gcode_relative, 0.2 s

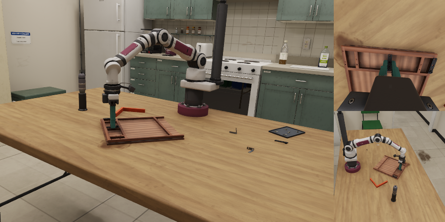R 518 -113 34, -1 0 -100, -63 -78 0, 11. Camera 1334 661 406, -82 -51 -26, -54 84 5

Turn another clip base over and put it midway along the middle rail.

G91 G1 X0.1 Y-0.1 Z-2.7 A0.0 B0.0 C0.0 S5.1
